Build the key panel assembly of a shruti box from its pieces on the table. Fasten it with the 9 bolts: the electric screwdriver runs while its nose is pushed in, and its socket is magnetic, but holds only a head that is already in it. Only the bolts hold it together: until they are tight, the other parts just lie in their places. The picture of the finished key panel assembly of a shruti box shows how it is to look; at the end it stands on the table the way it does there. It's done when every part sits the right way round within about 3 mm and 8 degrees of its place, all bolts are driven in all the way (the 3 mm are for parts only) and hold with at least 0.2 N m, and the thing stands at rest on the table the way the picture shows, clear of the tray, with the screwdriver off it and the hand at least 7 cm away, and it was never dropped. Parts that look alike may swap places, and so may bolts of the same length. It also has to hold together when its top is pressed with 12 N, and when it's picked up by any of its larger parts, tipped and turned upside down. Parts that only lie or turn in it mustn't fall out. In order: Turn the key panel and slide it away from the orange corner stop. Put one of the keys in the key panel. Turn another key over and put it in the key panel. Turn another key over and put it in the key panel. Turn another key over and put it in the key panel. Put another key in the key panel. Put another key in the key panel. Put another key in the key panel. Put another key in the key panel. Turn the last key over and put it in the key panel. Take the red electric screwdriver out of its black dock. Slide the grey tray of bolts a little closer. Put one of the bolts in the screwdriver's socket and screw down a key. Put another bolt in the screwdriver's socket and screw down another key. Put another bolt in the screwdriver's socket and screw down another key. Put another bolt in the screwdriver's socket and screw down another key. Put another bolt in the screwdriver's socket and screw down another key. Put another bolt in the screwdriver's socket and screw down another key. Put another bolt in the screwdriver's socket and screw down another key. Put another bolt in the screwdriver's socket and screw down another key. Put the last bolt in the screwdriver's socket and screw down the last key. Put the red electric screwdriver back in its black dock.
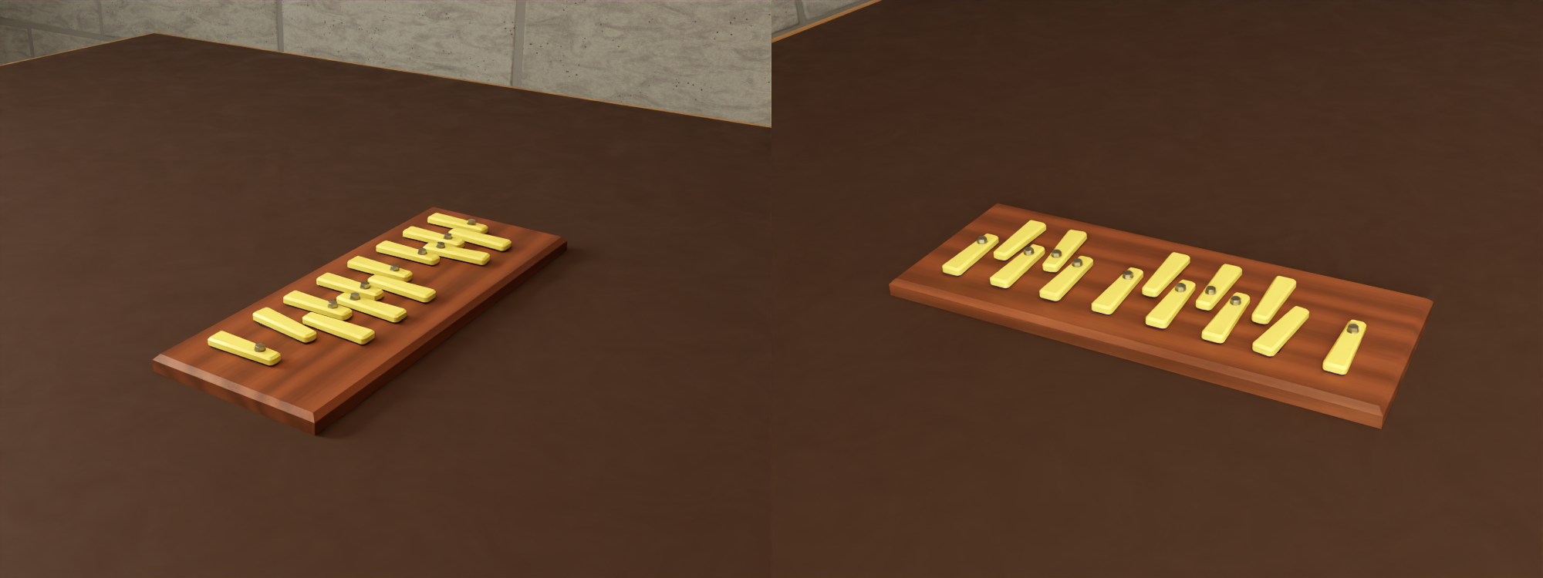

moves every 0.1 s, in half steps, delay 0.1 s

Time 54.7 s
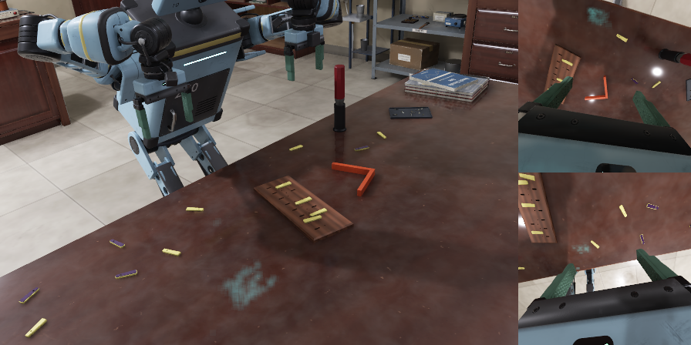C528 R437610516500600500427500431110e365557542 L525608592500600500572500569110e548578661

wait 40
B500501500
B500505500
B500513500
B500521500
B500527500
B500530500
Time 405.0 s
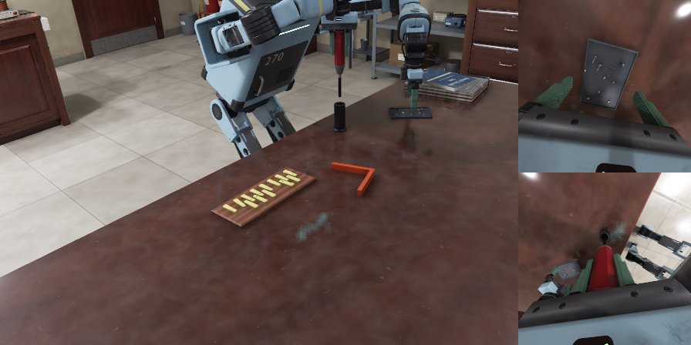C528 R558612652500600500403500524033e495574611 L627669676500600500486500401110e632589750

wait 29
L500502500
L500508500
L498518501
L496528501
L496534501
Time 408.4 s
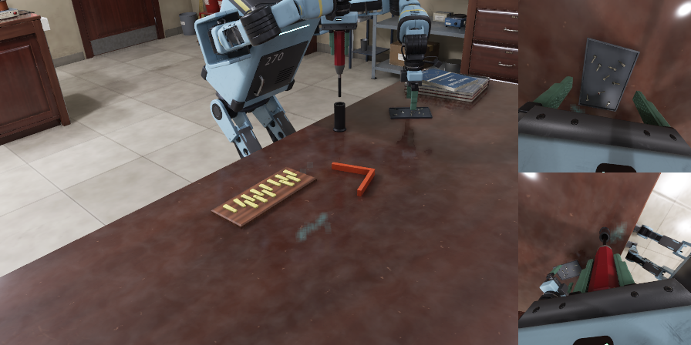C528 R557612652500600500403500524033e495574611 L627671676500600500486500401110e632590750

L496534499
L498530499
L500522500
L501514502
L498508501
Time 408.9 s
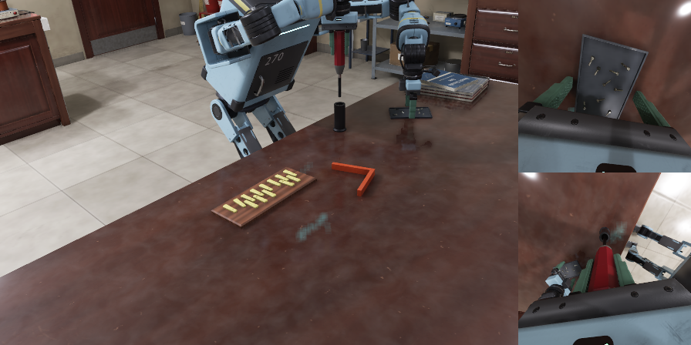C528 R557612652500600500403500524033e495574611 L626679676500600500486500401110e631595748

hold
L500502500
L500500500500500500460
L500500500500500500460
L500498500500500500460
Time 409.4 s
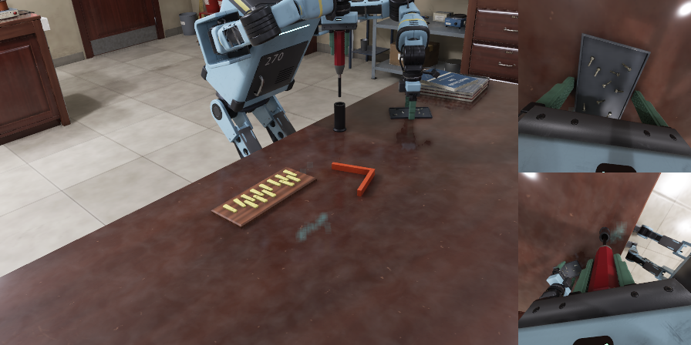C528 R557612652500600500403500524033e495574611 L626680676500600500486500401098e631595748

L500500500500500500490
L500500500500500500490
L500500500500500500490
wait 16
L497500503
L493498504
L486498510
L478498519
L466498526
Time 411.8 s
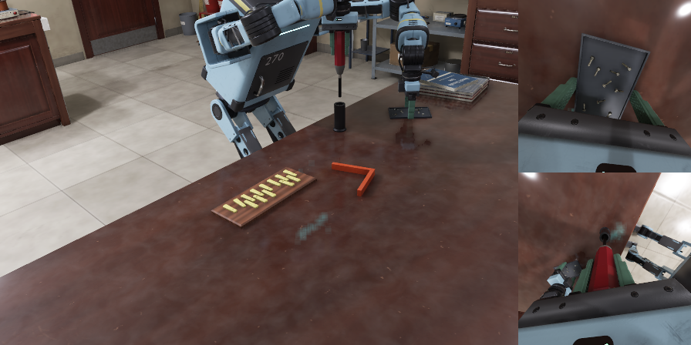C528 R558612652500600500403500524033e495574611 L625680677500600499485500401096e632595748

L459498530e502488516
L450500537
L447500540
L447500540
L449494539
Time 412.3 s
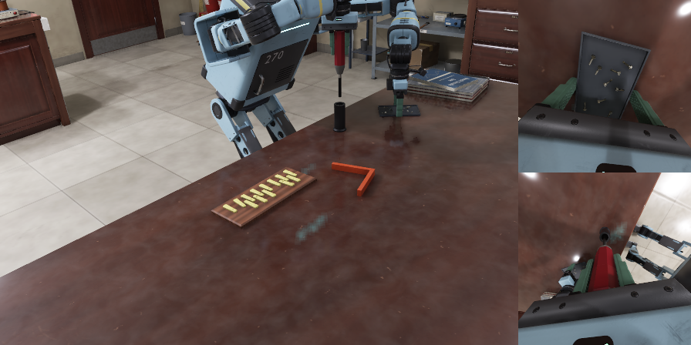C528 R558612652500600500403500524033e495574611 L615680684501600499486499401096e633593753

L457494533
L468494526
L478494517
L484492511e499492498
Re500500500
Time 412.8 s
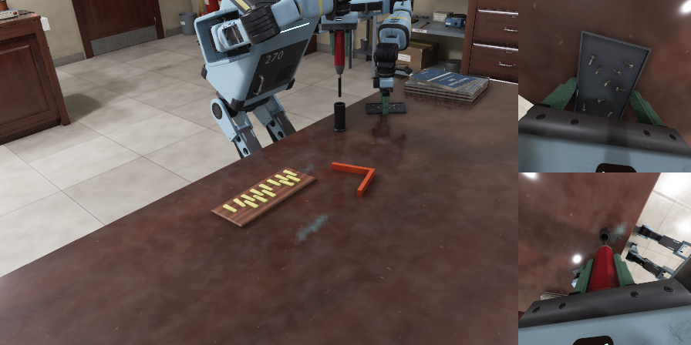C528 R558612652500600500403500524033e495574611 L605680692500600500486500401096e633593757

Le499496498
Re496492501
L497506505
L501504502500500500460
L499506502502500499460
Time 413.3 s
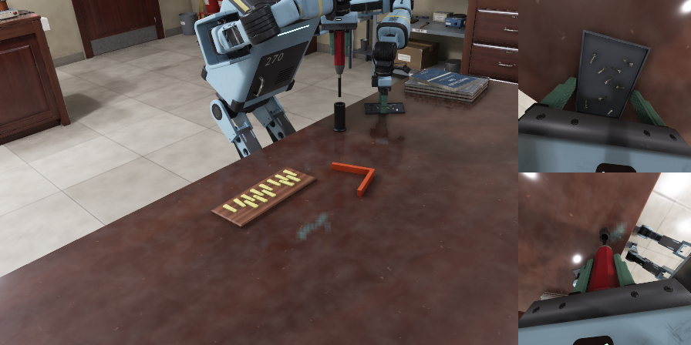C528 R558612652500600500403500524033e495573611 L604679693500600500486499401099e633591757

L499504504502500499490
L499504504502500499490
L499504504502500501490
L499504504502500501514
hold
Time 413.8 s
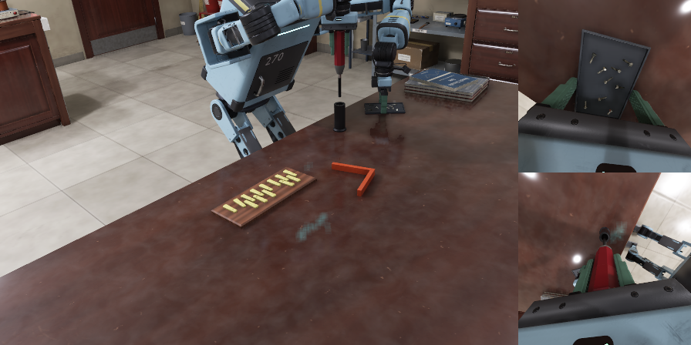C528 R557612652500600500403500524033e495574611 L604679693500600499486499401096e633591757

L500502500500500500500
hold
hold
L501496502
L501490502
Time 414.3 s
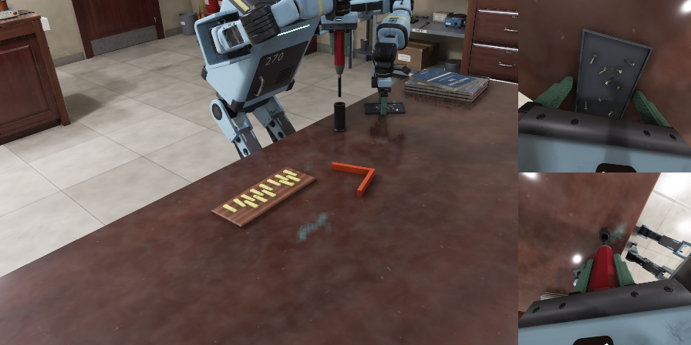C528 R557612652500600500403500524033e495574611 L604680693500600500486500401110e633592757

L500476500
L499464498
L498458499
L498458501
L500466500
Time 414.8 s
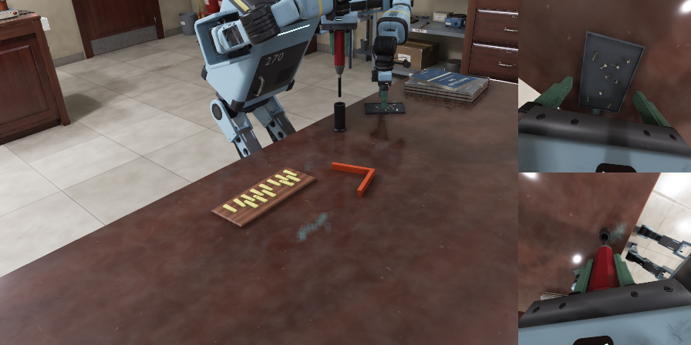C528 R557612652500600500403500524033e495574611 L604673693500600500486500401110e633589759

L502478499
L500490500
hold
hold
hold
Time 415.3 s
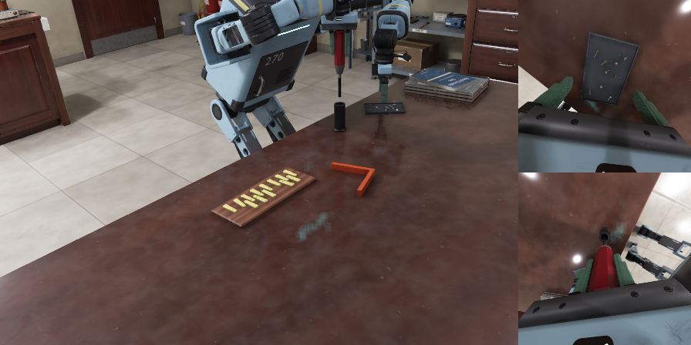C528 R557612652500600500403500524033e495574611 L604668693500600500486500401110e633586760

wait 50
L500500500500508500500
L500500500500518500493
L498502501500532500500
L498502501500548500494e499496496
L498502501500562500500
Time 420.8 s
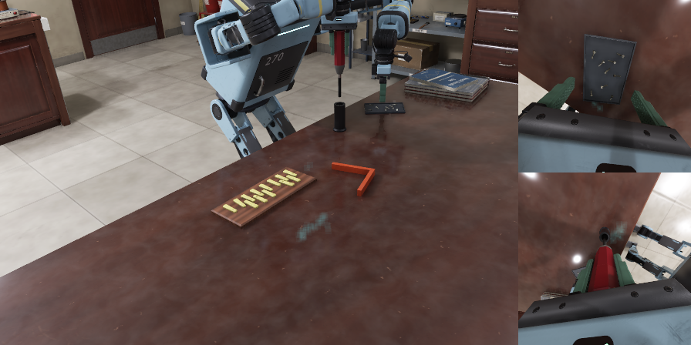C528 R557612652500600500403500524033e495574611 L604668693500600500472500404103e633587760

L498502499500570500492
L498504499500574500500
L498500499500574500494
L498502499500574500500e498496494
L498502499500576500493
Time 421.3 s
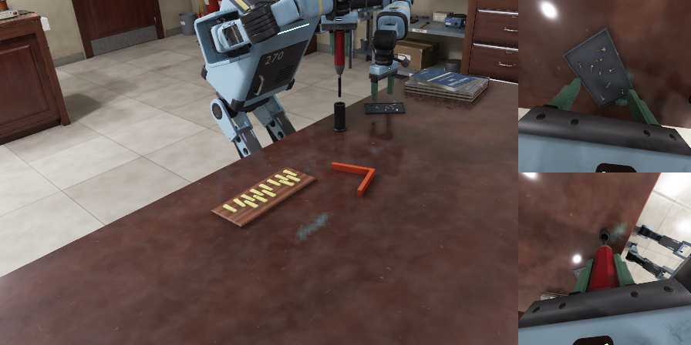C528 R558612652500600500403500524033e495573611 L604668693500600500424500435083e633587759

L498502499500576500500
L496502499500574500493
L498502499500574500500e499498496
Re502506499 L498502499500576500493
L498502499500576500500e499500498
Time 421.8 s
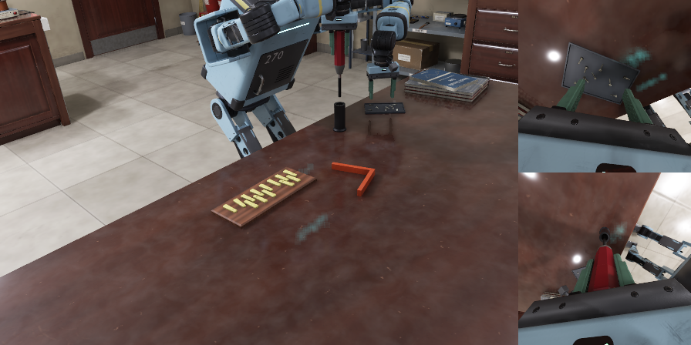C528 R557612652500600500403500524033e494573611 L603669692500600500400500508069e633587758

L498502501500574500493
L499500498498574501500
L496506501500574500493
L498502499500576500500e498496494
L497502497500576500493
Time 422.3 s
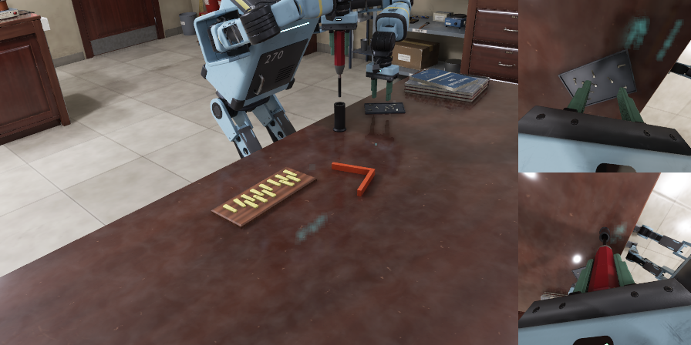C528 R558612652500600500403500524033e495573611 L602670692500600500430500571048e633588758

L497500497500574500500
L498502499500574500493
L499502498500574500500
L498502499500574500493e499496496
L498502499500576500500
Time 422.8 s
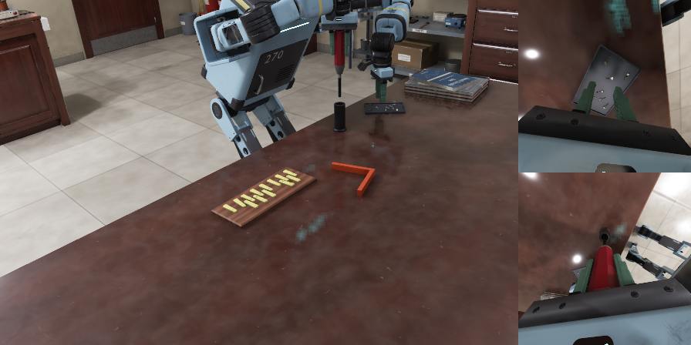C528 R557612652500600500403500524033e495573611 L602670691500600500493500600034e633588757

L498502499500576500493
L498504501500574500500
L498502501500574500493
L498502501500574500500e499496496
L499502498500574500497
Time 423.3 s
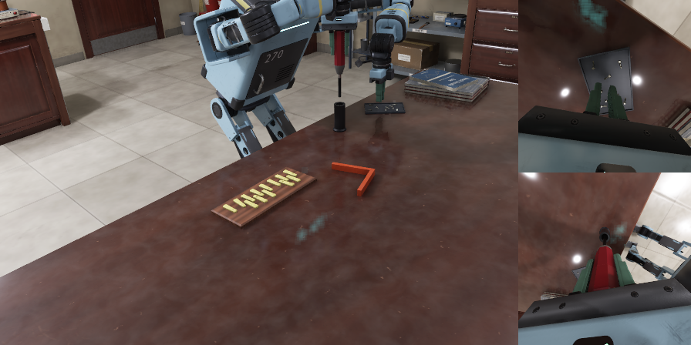C528 R558612652500600500403500524033e495573611 L601671691500600500560501580013e633588756

L498502499500564500500
L498502499500550500500
L498502501500534500500
L500502500500520500500
hold
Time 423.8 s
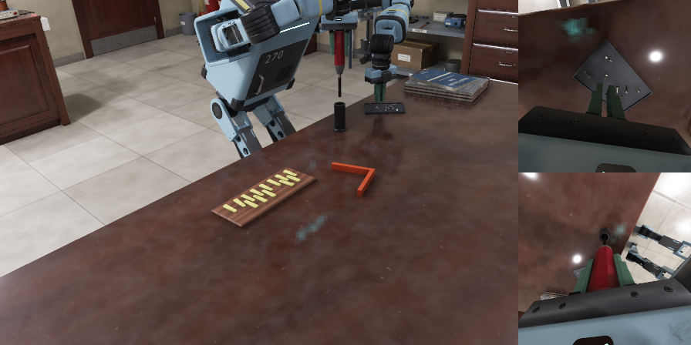C528 R558612652500600500403500524033e495573611 L601672691499600500592501538009e633588755

L500500500500502500503
L500500500500500500503
L500500500500498500496
hold
hold
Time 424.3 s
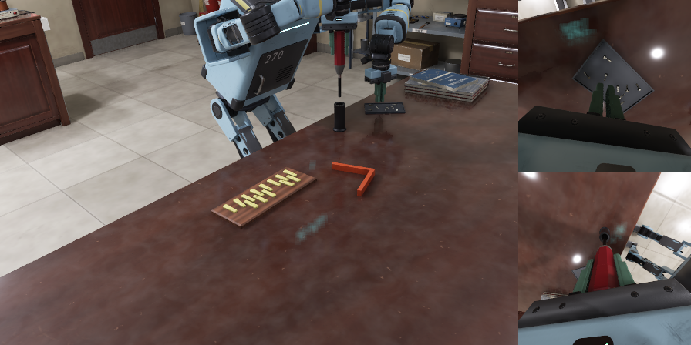C528 R557612652500600500403500524033e495573611 L601672691499600500594501535007e633588756

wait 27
L498504501500502500500
L498508501
L499516502500504500500
L499522502
L499524502500504500500
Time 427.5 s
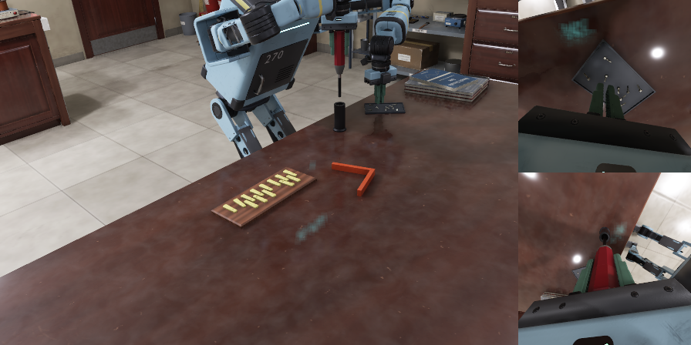C528 R557612652500600500403500524033e495573611 L601674691499600500594501534007e633589755

L498522501
L499520502
L501514502
L500508500
L500506500
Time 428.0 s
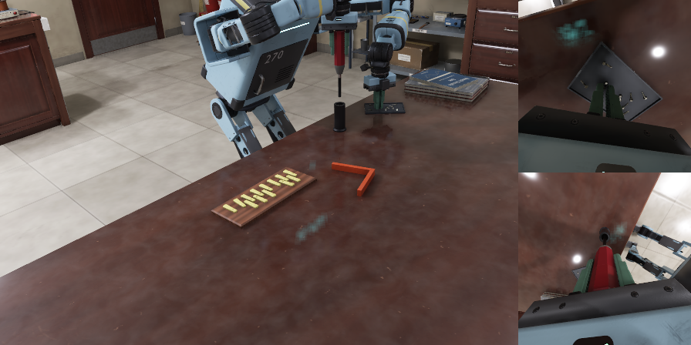C528 R557612652500600500403500524033e495573611 L600679691499600500595501532007e633592754

hold
L500502500500500500493
hold
hold
hold
hold
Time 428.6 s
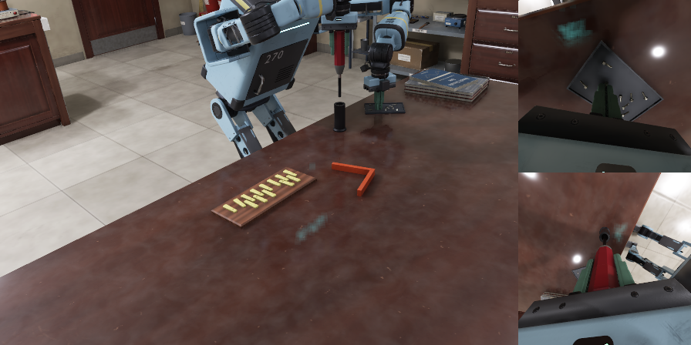C528 R557612652500600500403500524033e495573611 L600680691499600500595501532002e633593754

hold
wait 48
R503498497500498500500 L500498500
R509500493500494500500 L501490502
R515502487500488500500 L498476501
R520502482500482500500 L498464501
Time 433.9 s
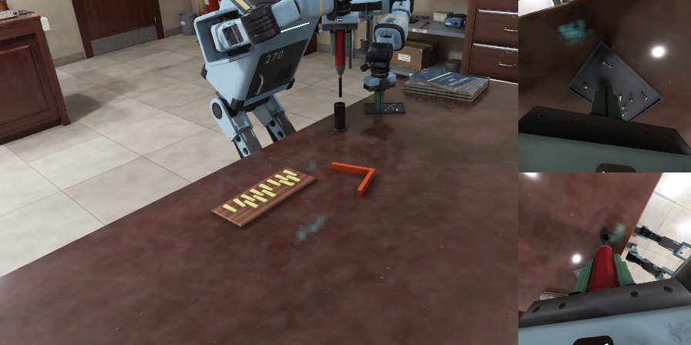C528 R558612652500600500402500522033e495574611 L600679691499600500595501532002e633592754

R527502478500478500500 L503456510502494499500
R534504474500474500500 L508452523502484499500e502470531
R538506473500472500500 L517452539500470500500
R536506471500472500500 L526458555500458500500
R534506472500470500500 L532462570500448500500
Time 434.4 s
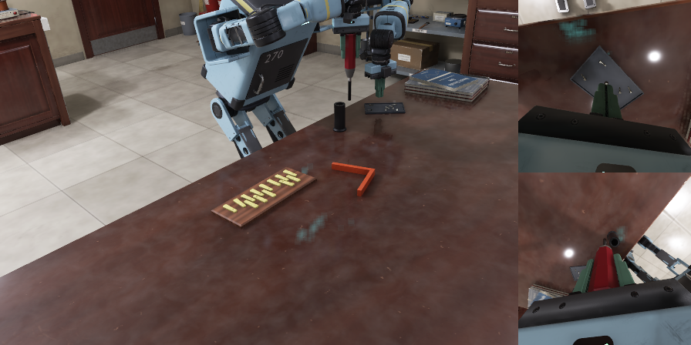C528 R566614645500600500400500500033e499576612 L602667696500600500590500543002e633586762

R534506472500470500500 L534462576500442500500
R534506472500472500500 L532462578500438500500e489492603
R534506472499474498500 L532462576502440499500
R530504473499476498500 L532466570502446501500
R527502478498478501500 L529468560501452502500
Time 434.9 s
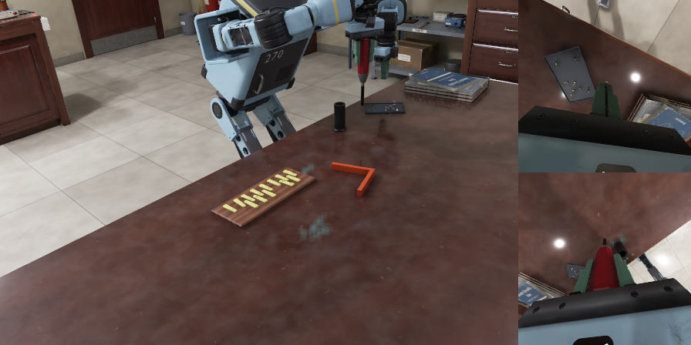C528 R576616637500600500404500473033e504579615 L611656716500600499555500584002e631584789

R519500486498484501500 L521476544500466500500
R512498492500490500500 L512484528502480499500
R505498495 L506492513502490499500
R501498498500498500500
hold
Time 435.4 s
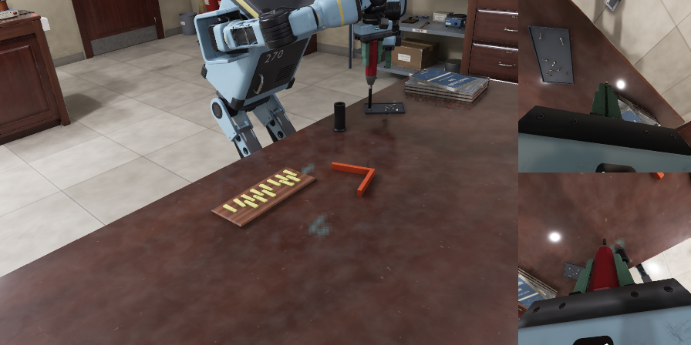C528 R580617633499600500408499461033e508579617 L616651727499600500529500596002e627586803

hold
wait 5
B500499500
B500496500
B500493500
L498498501 B500490500
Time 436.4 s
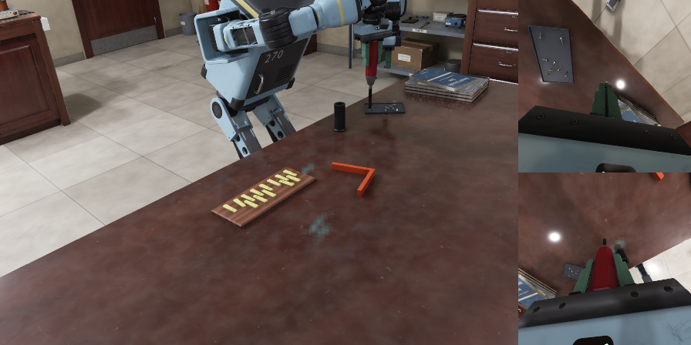C528 R580617633499600500408499460033e507579616 L616651727499600500529500596002e627586802

B500487500
B500484500
B500481500
B500478500
B500476500
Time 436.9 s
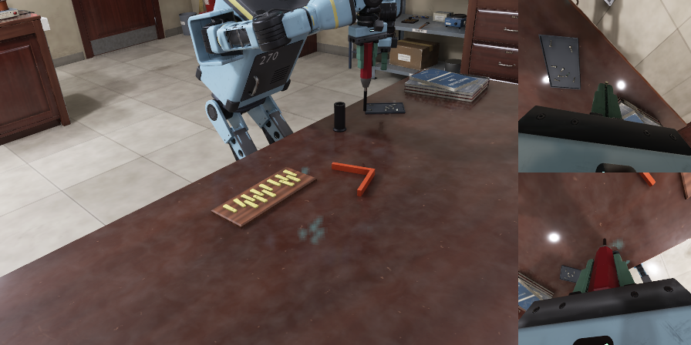C528 R575617628499600500408499460033e502579611 L610651721499600500529500596002e621587797

B499474500
B499472500
B500470500
B500468500
R499498498 B500466500
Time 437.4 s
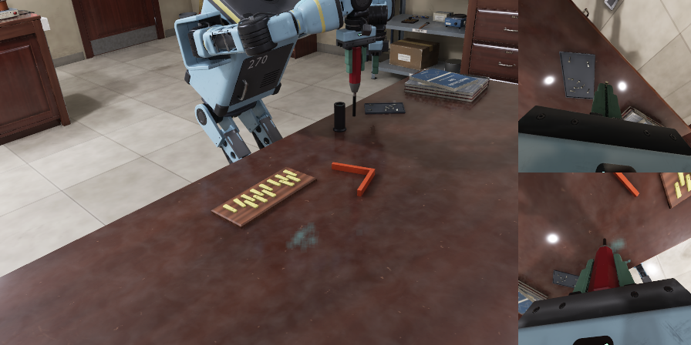C528 R564617618499600500408499460033e491580601 L599651711499600500529500596002e611587787

B500465500
B500463500
B500463500
B500461500
B499461500
